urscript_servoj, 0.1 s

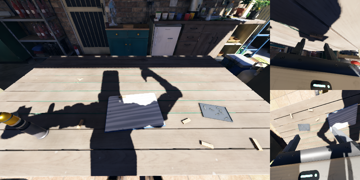R joints 0 126 40 109 -41 108 -139, 280 -290 436, 0 0 -100, 0 100 0, 110. L joints 84 108 -119 90 -117 12 -145, 322 672 43, 63 32 -71, -45 89 0, 64. Torso joints 364. Base. Head 1 47. Camera 119 1 477, 68 1 -73, 2 -100 0
servoj([-0.0071, 2.1979, 0.7057, 1.8961, -0.7122, 1.8790, -2.4345]) # right
rq_move(0) # right
servoj([1.4587, 1.8817, -2.0747, 1.5786, -2.0476, 0.2087, -2.5360]) # left
rq_move(106) # left
set_torso([0.364])
set_base([0.000, 0.000, 0.0000])
set_head([0.0162, 0.8209])

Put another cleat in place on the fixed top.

servoj([1.5276, 1.8564, -2.1653, 1.5452, -2.1307, 0.1900, -2.4499]) # left
set_head([0.0161, 0.8191])
